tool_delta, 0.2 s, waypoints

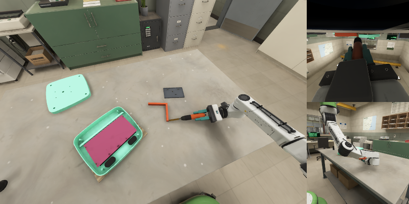R 257 567 278, -96 27 -4, 10 18 -98, 30. Base. Head -20 56. Camera 1378, 0 83 56, 100 0 0

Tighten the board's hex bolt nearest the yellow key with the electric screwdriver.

R498500489500500500471 B500500500 E503500
